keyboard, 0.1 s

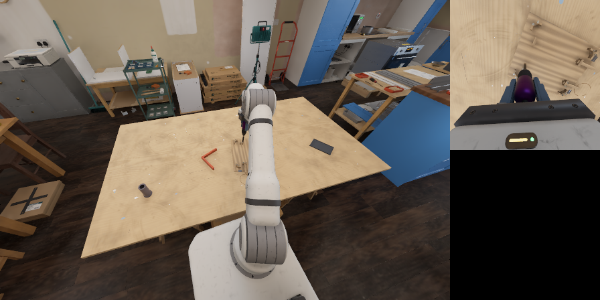R 132 649 794, 0 100 1, 49 1 -87, 35. Base. Head -19 48. Camera 824, 0 74 67, 100 0 0

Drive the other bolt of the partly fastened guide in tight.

> f1 x35
